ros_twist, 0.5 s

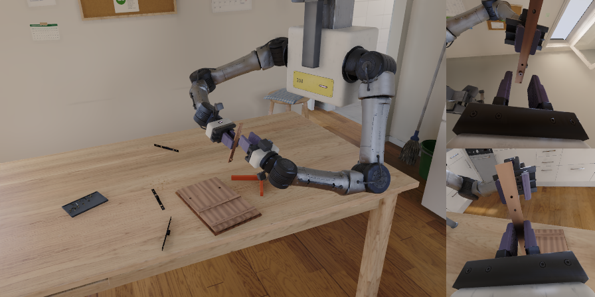R 492 17 252, -7 93 -37, 100 8 2, 15. L 486 89 285, 6 -93 36, 100 8 2, 31. Base. Camera 1133 931 763, -49 -76 -43, -83 56 -4

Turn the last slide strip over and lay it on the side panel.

right_twist: {linear: {x: 0.011, y: -0.050, z: -0.011}, angular: {x: -0.16, y: -0.15, z: 0.22}}
right_gripper: {position: 0.000}
left_twist: {linear: {x: -0.035, y: -0.044, z: 0.011}, angular: {x: 0.27, y: -0.42, z: -0.20}}
left_gripper: {position: 0.046}
cmd_vel: {linear: {x: 0.000, y: 0.000}, angular: {z: 0.000}}
